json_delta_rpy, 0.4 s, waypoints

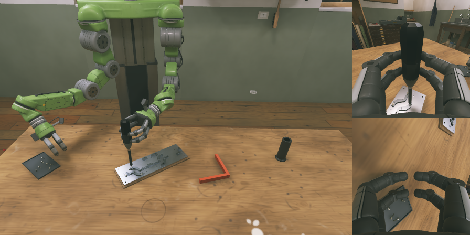R 482 -377 55, 46 47 -76, 72 31 63, 9, tips 19 -12 131, 18 12 131, -18 12 131, -18 -12 131. L 599 -89 197, 70 -70 -12, -71 -70 -1, 27, tips 18 21 146, 18 -22 146, -18 -22 145, -18 21 146. Base. Camera 1292 -64 717, -81 20 -55, 23 97 1

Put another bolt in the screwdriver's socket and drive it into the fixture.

{"right": {"position": {"x": -8.8, "y": -31.3, "z": -3.9}, "rotation": {"roll": -21.0, "pitch": 3.1, "yaw": 24.6}, "thumb": {"thumb_x": 0.0, "thumb_y": -0.4, "thumb_z": 0.0}, "index": {"index_x": 0.0, "index_y": 0.1, "index_z": -0.1}, "middle": {"middle_x": 0.0, "middle_y": 0.1, "middle_z": -0.1}, "ring": {"ring_x": 0.0, "ring_y": -0.1, "ring_z": -0.1}}, "left": {"position": {"x": 1.0, "y": 0.1, "z": -2.9}, "rotation": {"roll": 0.1, "pitch": 0.1, "yaw": 0.5}, "grip": 0.10, "thumb": {"thumb_x": 0.1, "thumb_y": -29.2, "thumb_z": -14.1}, "index": {"index_x": 1.0, "index_y": 43.7, "index_z": -26.2}, "middle": {"middle_x": 1.0, "middle_y": 42.7, "middle_z": -25.8}, "ring": {"ring_x": 0.0, "ring_y": -41.3, "ring_z": -22.2}}}
